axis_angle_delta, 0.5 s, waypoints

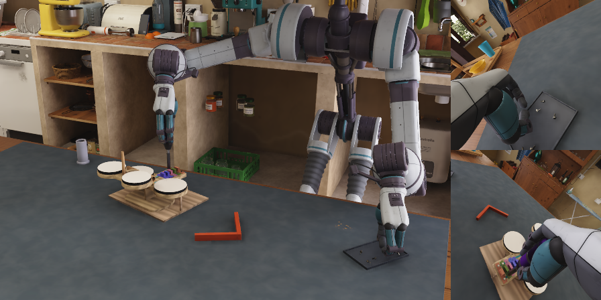R 637 -408 955, -1 1 -100, 94 34 -1, 25, tips 23 36 153, 33 80 154, 9 81 154. L 753 330 788, 4 -2 -100, -88 -47 -3, 0, tips 24 -45 133, 27 -72 135, 8 -54 93. Base. Camera 2017 472 1547, -84 -41 -37, -44 90 0

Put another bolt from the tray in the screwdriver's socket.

right position: -0.4 -0.2 0.0; rotation: -0.76 -0.65 -0.06 0.9; gripper: 1.0; thumb: 0.1 2.4 -0.8; index: -0.1 -1.1 -0.3; middle: 0.0 -1.2 -0.5
left position: -0.1 0.0 0.1; thumb: 0.0 0.0 0.0; index: 0.0 0.1 0.0; middle: 0.0 -0.1 0.0
base: 0.0 0.0 0.0
